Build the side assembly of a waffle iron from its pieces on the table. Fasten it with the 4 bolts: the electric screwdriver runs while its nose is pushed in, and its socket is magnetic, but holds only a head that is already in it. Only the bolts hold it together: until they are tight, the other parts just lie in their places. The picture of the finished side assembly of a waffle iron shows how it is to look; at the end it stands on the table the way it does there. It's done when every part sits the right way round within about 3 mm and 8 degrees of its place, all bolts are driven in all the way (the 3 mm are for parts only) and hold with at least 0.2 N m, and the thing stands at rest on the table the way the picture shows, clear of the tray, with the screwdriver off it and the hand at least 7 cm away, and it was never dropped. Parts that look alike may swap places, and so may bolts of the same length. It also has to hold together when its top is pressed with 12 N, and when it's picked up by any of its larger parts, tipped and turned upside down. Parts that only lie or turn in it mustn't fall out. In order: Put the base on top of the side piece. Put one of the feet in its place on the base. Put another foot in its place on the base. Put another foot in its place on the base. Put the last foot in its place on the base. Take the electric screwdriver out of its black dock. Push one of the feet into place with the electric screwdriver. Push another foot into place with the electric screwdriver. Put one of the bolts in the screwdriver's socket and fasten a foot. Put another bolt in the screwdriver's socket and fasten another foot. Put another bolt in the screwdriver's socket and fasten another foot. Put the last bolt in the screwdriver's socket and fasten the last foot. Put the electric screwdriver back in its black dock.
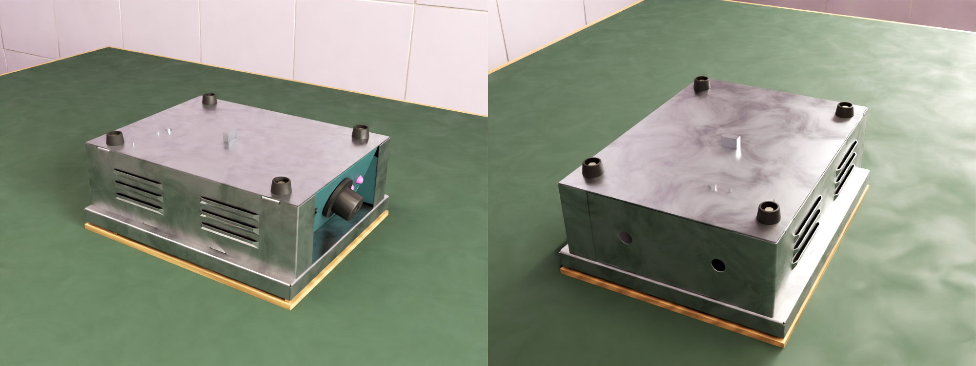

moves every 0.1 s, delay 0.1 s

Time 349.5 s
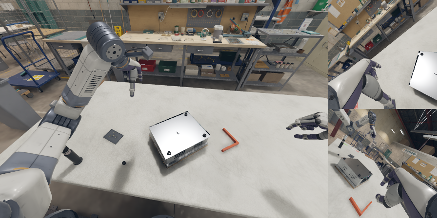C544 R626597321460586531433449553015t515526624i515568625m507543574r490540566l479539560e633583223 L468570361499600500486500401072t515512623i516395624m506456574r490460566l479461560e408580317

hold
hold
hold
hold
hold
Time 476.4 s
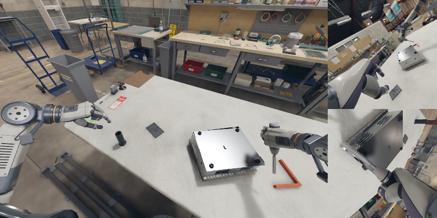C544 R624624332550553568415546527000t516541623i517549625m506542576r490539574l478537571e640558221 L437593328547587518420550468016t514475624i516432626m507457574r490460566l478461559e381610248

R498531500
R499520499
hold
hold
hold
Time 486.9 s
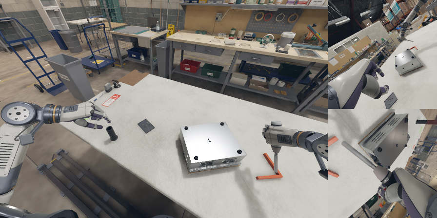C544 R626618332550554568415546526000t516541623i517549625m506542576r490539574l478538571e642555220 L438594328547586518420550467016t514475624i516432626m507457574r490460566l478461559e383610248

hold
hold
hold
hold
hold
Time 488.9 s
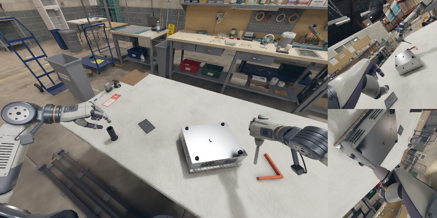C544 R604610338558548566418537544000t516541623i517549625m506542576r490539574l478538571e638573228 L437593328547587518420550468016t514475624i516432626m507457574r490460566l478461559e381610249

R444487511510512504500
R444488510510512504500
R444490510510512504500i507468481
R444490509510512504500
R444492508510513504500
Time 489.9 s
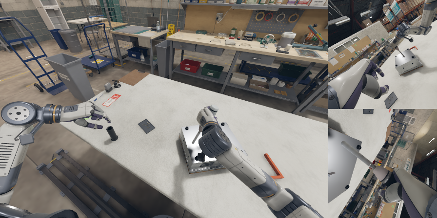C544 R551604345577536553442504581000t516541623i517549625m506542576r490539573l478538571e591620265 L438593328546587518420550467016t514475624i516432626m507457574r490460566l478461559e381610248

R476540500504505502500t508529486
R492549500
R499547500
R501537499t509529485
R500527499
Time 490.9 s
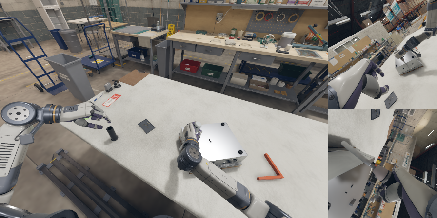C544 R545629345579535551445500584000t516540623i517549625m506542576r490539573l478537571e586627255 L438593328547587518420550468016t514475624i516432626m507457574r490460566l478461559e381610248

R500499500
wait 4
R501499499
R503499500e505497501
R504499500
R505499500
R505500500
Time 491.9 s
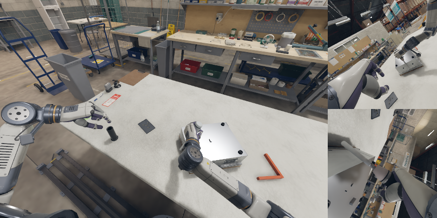C544 R546629345579535551445500584000t516540624i517548625m506542576r490539573l478537571e588626256 L437594328547587518420550468016t514475624i516432626m507457574r490460566l478461559e381610248

R506500500t507530485
R505499500
R505499500
R506499501500500500500m500500496
R505500501
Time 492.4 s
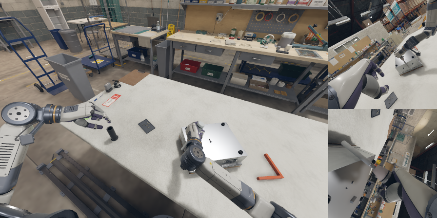C544 R549628345578536551446500584000t516540623i517548625m506542576r490539573l478537571e590626255 L438594328547587518420550468016t514475624i516432626m507457574r490460566l478461559e382610248

hold
hold
Ri507468481
hold
Rt508530485
Ri507468480
R503500500
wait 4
R501500500
R498500500
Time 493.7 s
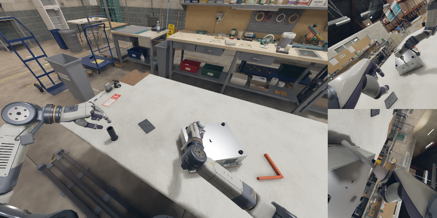C544 R549628345578536551446499584000t516540623i517548625m506542576r490539573l478537571e590626255 L438594328547587518420550468016t514475624i516432626m507457574r490460566l478461559e382610248

R494500499t508531484
R491500499
R489500498
R488499498
R491494498500500500500
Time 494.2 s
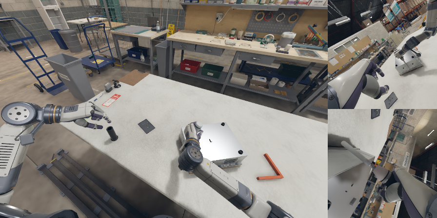C544 R545629345579535551446500584000t516540623i517548625m506542576r490539573l478537571e587627255 L438594328547587518420550468016t514475624i516432626m507457574r490460566l478461559e382610248

R495486499
R499475500
R500465500e499495515
R500460499i507468481
R499462499
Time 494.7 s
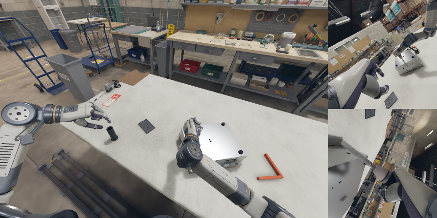C544 R544616344579535551445500584000t516541623i517549625m506542576r490539573l478537571e585625261 L437594328547587518420550468016t514475624i516432626m507457574r490460566l478461559e381610248

R499469499
R500476500
R500484500
R499492500
hold
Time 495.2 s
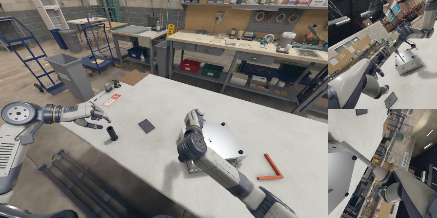C544 R544606344579535551445500584000t516541623i517549625m506542576r490539573l478537571e583624265 L437593328547587518420550468016t514475624i516432626m507457574r490460566l478461559e381610248

hold
hold
hold
hold
hold
R500499499
hold
hold
hold
hold
hold
hold
hold
hold
hold
hold
hold
hold
hold
hold
hold
hold
hold
hold
hold
hold
hold
hold
hold
hold
hold
hold
hold
hold
hold
hold
hold
hold
hold
hold
hold
hold
hold
hold
hold
hold
hold
hold
hold
hold
hold
hold
hold
hold
hold
hold
hold
hold
hold
hold
hold
hold
hold
hold
hold
hold
hold
hold
hold
hold
hold
hold
hold
hold
Ri507469481
hold
hold
hold
hold
hold
hold
hold
hold
hold
hold
hold
hold
hold
hold
hold
hold
hold
hold
hold
hold
hold
hold
hold
hold
hold
hold
hold
hold
hold
hold
hold
hold
hold
hold
hold
hold
hold
Ri507469482
hold
hold
Rt508531484
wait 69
Rt507531484
hold
hold
hold
hold
hold
Rt508531484
hold
hold
hold
hold
hold
hold
hold
hold
hold
hold
hold
hold
hold
hold
hold
hold
hold
hold
hold
hold
hold
hold
hold
hold
hold
hold
hold
hold
hold
hold
hold
hold
hold
hold
hold
hold
Rt509532483
hold
hold
hold
hold
hold
hold
hold
hold
hold
hold
hold
hold
hold
hold
hold
hold
hold
hold
hold
hold
hold
hold
hold
hold
hold
hold
hold
hold
hold
hold
hold
hold
hold
Rt508532484
hold
hold
hold
hold
hold
hold
hold
hold
Rt507532483
hold
hold
hold
hold
Rt508531483
hold
hold
hold
Rt508530484i507468481
hold
Li499499500
Lt500507501i499491501
Lt500519502i499478501
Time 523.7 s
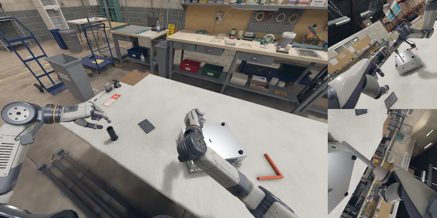C544 R544606344579535551446500584000t516542623i517550625m506542576r490539573l478537571e583624265 L438593328547587518420550468018t514476624i515429626m507457574r490460566l478461559e381610248

Lt500530500i500469499
Lt501529498i501476498
Lt501520497i501485497
hold
hold
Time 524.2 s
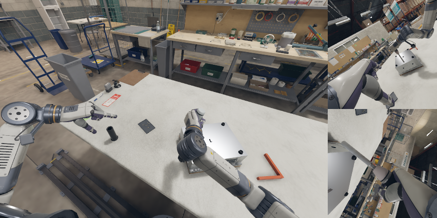C544 R544606344579535551446500584000t516542623i517550625m506542576r490539573l478537571e583624265 L438593328547587518420550468070t515511623i515396624m507457574r490460566l478461559e381610248

hold
Li500499500
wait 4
R499499500 L500501501t500496501i500505501
R494494499501496498500 L503505507499496501500t500488501i500512501
R488489498504491494500 L508511516497491502500t500485501i500512501
R479487496507484489500 L513519526495485503500t500487497i500508498
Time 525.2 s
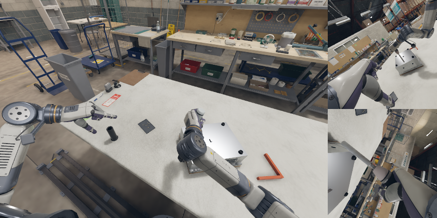C544 R542605344578532554443500582000t516542623i517550625m506542576r490539573l478537571e584623266 L438595330545587519420549465058t516504624i515406626m507457574r490460566l478461559e381610249

R474491495509480486500 L516526534493481503500t500490492i500508489
R470495493509477484500 L517530538493479503500t500488484i500511483
R468499492510477484500e524489498 L517533538493478504500t500490486i501510485
R467501490510476483500 L516534537493477504500t500489490i501510492e512509519
R466504488510476483500 L515536537493477504500t501489496i501510498
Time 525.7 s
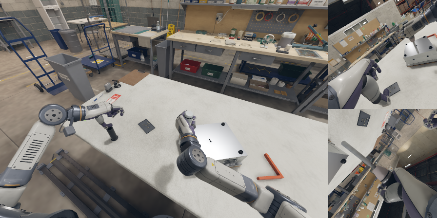C544 R528601342559504580419506559000t516542623i517550625m506542576r490539573l478537571e593619265 L445609346534592521434539436030t516485609i516422609m507457574r490460566l478461559e383611256

R465506485510476483500 L515537537493477504500t501488498i501511499
R465508484510476484500 L514537535493477504500t501491500i501511500
R464511483510476483500 L514538534492476504500t501494500i501505500e539524523
R465513482509477483500 L514538533492476504500i501505500
R465515480510476483500 L515540533492476505500t500501500i500502499
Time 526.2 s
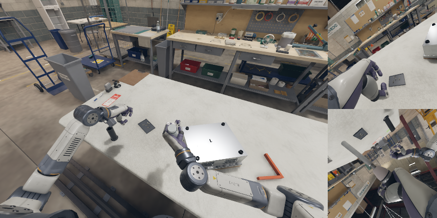C544 R509603335521476595407525527000t516542623i517550625m506542576r490539573l478537571e600615265 L451627363520596518462525411009t517470607i518436608m507457574r490460566l478461559e399620268

R466516479509476483500 L515541531492477505500t500503499i501505498m500500498r500500499l501500499
R466519477510476482500e509486511 L514544530492476505500t500501499m500500497r500500497l501500497
R466520476510476482500 L514545529492476505500m500500497
R467522475510476483500 L513545527492477505500m500500497r500500497l500500497
R468522474509476483500 L513544524493478505500m500500497r500500497
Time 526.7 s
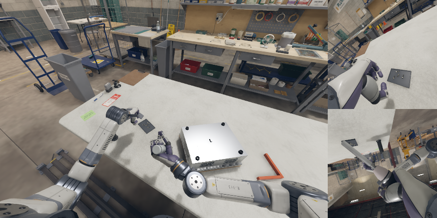C544 R491611324475460588413549498000t516542623i517550625m506542576r490539573l478537571e603610269 L457647378508599510498510401007t518471606i519441606m507457571r490460563l479461557e421627278

R469525472509476482500 L512543520493480504500t500499500m500500497l500499498
R471527473510476482500 L511539516494483503500m500500497r500499498e531497517
R473530472510476482500 L508532512496487503500m500499498l500499499e517494517
R475531472510476482500 L505524508498491502500m500499498l500499499
R476533471509476482500 L503514504499495501500r500499499
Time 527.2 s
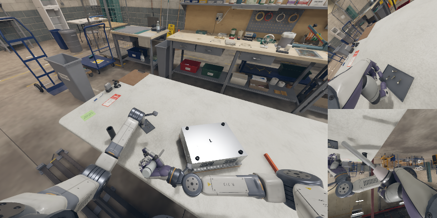C544 R476624309433460563436573479000t516542623i517550625m506542576r490539573l478537571e600604278 L461665386500600501525501403006t518470606i519442606m507456567r490459560l479460554e433625286

R478535471509476482500 L501506501
R481535473509479483500
R485533477508481485500
R489527483506486488500 L500500500
R493521488504489491500
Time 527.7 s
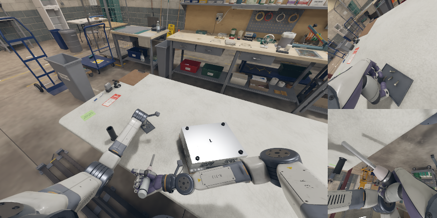C544 R466642295408473528466590474000t516542623i517550625m506542576r490539573l478537571e590597292 L462668387500600501528501404006t518470606i519442606m507456566r490458559l479459553e435625287

R496512494
hold
hold
R500499500500500499500
R500500500500500498500
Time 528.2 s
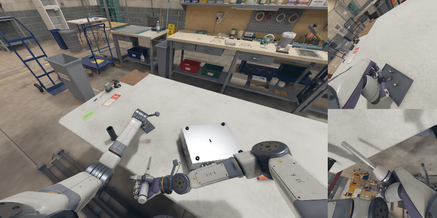C544 R464646292405478521472593474000t516542623i517550625m506542576r490539573l478537571e588596294 L462668387500600501528501404006t518470606i519442606m507456566r490458559l479459553e435625287

hold
R500499500
hold
hold
hold
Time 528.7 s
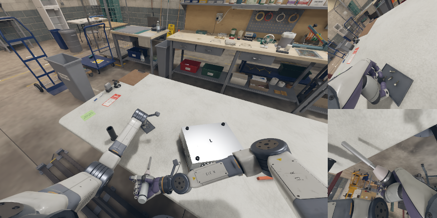C544 R464646292405479521474593475000t516542623i517550625m506542576r490539573l478537571e587594295 L462668387500600501528500404006t518470606i519442606m507456566r490458559l479459553e435625287

hold
hold
hold
hold
hold
hold
hold
hold
hold
hold
Ri507467481
hold
hold
hold
hold
hold
hold
hold
hold
hold
Rt509530484
hold
hold
hold
hold
hold
hold
Rt507530484
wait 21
Rt508530485
hold
hold
hold
Rt508531484
L501502500
L502504501
L503505501
L503505502500501500500e499498503
L504505502
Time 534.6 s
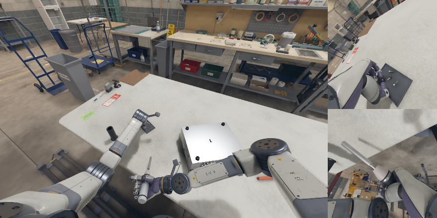C544 R464646292405479521474593475000t516541624i517549625m506542576r490539573l478537571e587594295 L462669387500600500528500404006t518470606i519442606m507456566r490458559l479459553e435625287

L503505502
L503506500e498498502
L503506500
L502506501
L502506502500501500500e497498503
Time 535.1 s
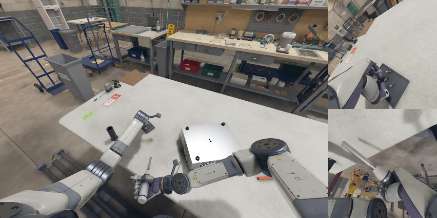C544 R464646292405479521474593475000t516541624i517549625m506542576r490539573l478537571e587595295 L464672388500600500527500404006t518470606i519442606m507456566r490458559l479459553e435624289

L501505501
L501505501
L501504500
L501504500
hold
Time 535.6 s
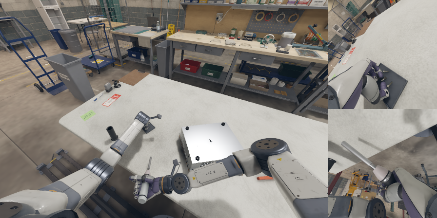C544 R464646292405479521474593475000t516541624i517549625m506542576r490539573l478537571e587594295 L465675388500600500527500404006t518470606i519442606m507456566r490458559l479459553e434624289

L500503500
L500502500
L501503500
L501502500
L500503500
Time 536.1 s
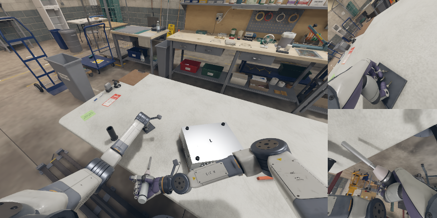C544 R464646292405479521474593475000t516541624i517549625m506542576r490539573l478537571e587594295 L465676388500600501527500404006t517470605i519442606m507456566r490458559l479459553e435624290

hold
L500500500
hold
hold
hold
Rt507531484
hold
hold
Rt508531484
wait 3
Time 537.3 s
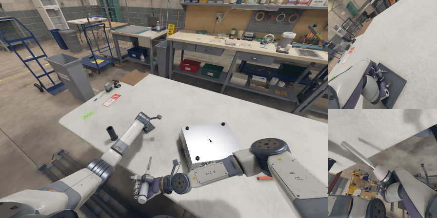C544 R464646292405479521474593475000t516541623i517549625m506542576r490539573l478537571e587594295 L465676388500600500527500404006t517470605i519442606m507456566r490458559l479459553e435624290

Li500503500
Lt500497499i500506499r499500499l500500499
L499501500t500496499m500500498r499499498
Lt501496499i501504499l500499498
L500498500t500496499m500499498r500499498
L500501499t500497499
Lt500502502i499495503m500500501r500500501l500501501
